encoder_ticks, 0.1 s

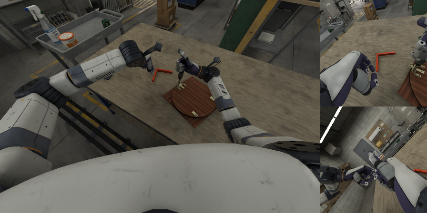R joints 24 26 -12 77 126 -65 -1, 570 -141 217, -30 95 8, 94 28 18, 0, tips 68 94 79, 22 36 66, 6 32 59, -11 29 56, -27 36 68. L joints 71 24 -76 99 43 -71 82, 593 -29 181, 0 -33 -94, -100 0 0, 0, tips 17 -37 107, 18 -57 108, 6 -43 74, -10 -40 65, -21 -39 59. Torso joints 673. Base. Camera 115 -8 608, 49 -6 -87, -13 -99 0
2325,2342,1917,2928,3478,1306,2033,0,68,94,79,22,36,66,6,32,59,-11,29,56,-27,36,68,2858,2321,1187,3178,2534,1237,2976,0,17,-37,107,18,-57,108,6,-43,74,-10,-40,65,-21,-39,59,673,0,0,2048

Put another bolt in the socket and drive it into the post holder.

2325,2343,1918,2929,3478,1307,2038,0,64,96,80,22,37,63,5,36,56,-11,31,52,-27,37,65,2859,2319,1186,3176,2535,1238,2975,0,17,-38,107,18,-57,108,6,-43,74,-10,-40,66,-21,-39,59,673,0,0,2048
